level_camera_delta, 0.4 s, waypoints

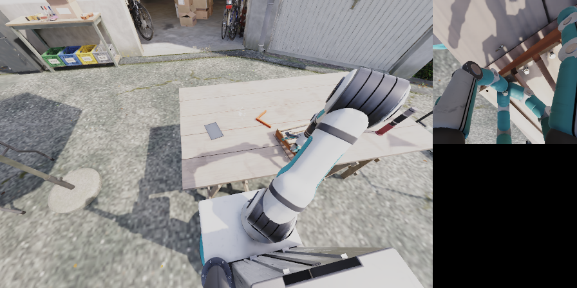R 481 730 467, 0 100 0, 96 0 28, 0, tips 0 -7 132, 97 -31 141, 6 6 132, -6 5 132, -98 -31 141. Base. Head -11 55. Camera 1573, 0 82 58, 100 0 0

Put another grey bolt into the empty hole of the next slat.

R500505501500500500501t500501498i500500500m498498498r501499500l500500500 B500500500
